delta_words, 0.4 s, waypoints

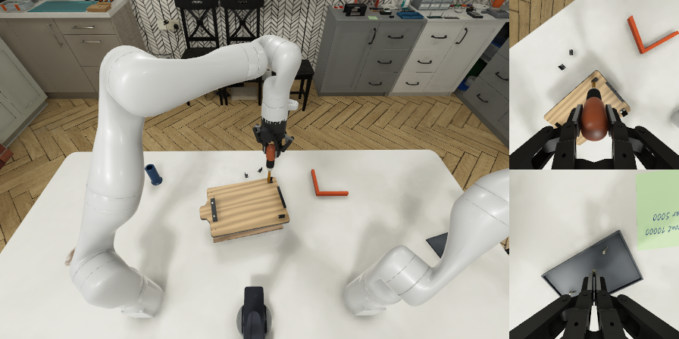R 717 775 319, 0 100 0, 97 0 -25, 2. L 57 552 538, 0 100 0, 87 0 -49, 34. Camera 1581, 0 77 63, 100 0 0

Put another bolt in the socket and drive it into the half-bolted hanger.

R right 0 tipaway 0 close 2 L up 7 tipaway 0 close 33
